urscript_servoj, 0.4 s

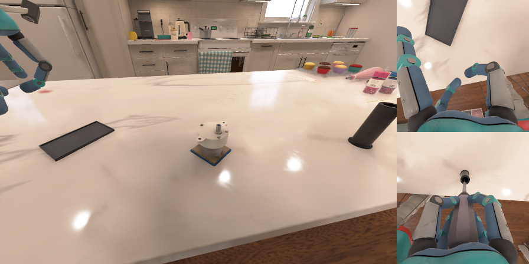R joints 76 92 -58 98 -75 100 -28, 424 -459 286, 0 1 -100, -57 -82 0, 25, tips 0 -17 122, 20 0 122, 0 21 122, -18 0 122. L joints 99 70 -96 119 -79 72 9, 406 255 169, 0 1 -100, 57 -82 -1, 13, tips 0 13 111, 96 0 109, 0 -14 111, -96 0 109. Torso joints 400. Base. Head -5 35. Camera 165 -8 248, 82 -7 -58, -8 -100 0
servoj([1.3330, 1.6006, -1.0120, 1.7176, -1.3149, 1.7408, -0.4906]) # right
rq_move(205) # right
set_thumb([0.000, -0.017, 0.122]) # right
set_index([0.020, 0.000, 0.122]) # right
set_middle([0.000, 0.021, 0.122]) # right
set_ring([-0.018, 0.000, 0.122]) # right
servoj([1.7316, 1.2295, -1.6816, 2.0715, -1.3859, 1.2600, 0.1598]) # left
rq_move(228) # left
set_thumb([0.000, 0.013, 0.111]) # left
set_index([0.096, 0.000, 0.109]) # left
set_middle([0.000, -0.014, 0.111]) # left
set_ring([-0.096, 0.000, 0.109]) # left
set_torso([0.400])
set_base([0.000, 0.000, 0.0000])
set_head([-0.0849, 0.6117])

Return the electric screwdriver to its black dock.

servoj([1.3304, 1.6058, -1.0126, 1.7031, -1.3230, 1.7467, -0.5118]) # right
rq_move(235) # right
set_thumb([0.000, 0.012, 0.100]) # right
set_index([-0.020, -0.003, 0.089]) # right
set_middle([0.000, -0.018, 0.092]) # right
set_ring([0.022, -0.003, 0.085]) # right
set_head([-0.0822, 0.6117])
